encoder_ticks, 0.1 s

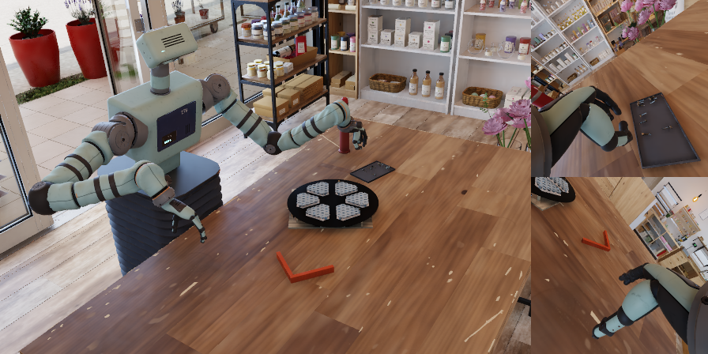R joints 19 81 -3 130 86 -81 62, 454 -319 149, 1 0 -100, 98 17 1, 81, tips 13 -11 103, 18 87 105, 3 89 105. L joints 46 22 25 87 20 -127 114, 574 490 94, 25 -2 -97, 5 -100 3, 7, tips 14 -26 90, 15 -54 92, 5 -37 62. Torso joints 183. Base. Camera 1421 -1174 1007, -55 69 -48, 80 59 -7
2263,2973,2016,3528,3027,1126,2752,81,13,-11,103,18,87,105,3,89,105,2573,2296,2328,3035,2280,601,3350,7,14,-26,90,15,-54,92,5,-37,62,183,0,0,2048

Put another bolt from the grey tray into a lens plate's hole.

2263,2973,2016,3528,3027,1126,2752,81,13,-11,103,18,89,104,3,89,105,2558,2295,2317,3022,2272,632,3353,6,15,-26,90,15,-54,92,5,-36,62,183,0,0,2048
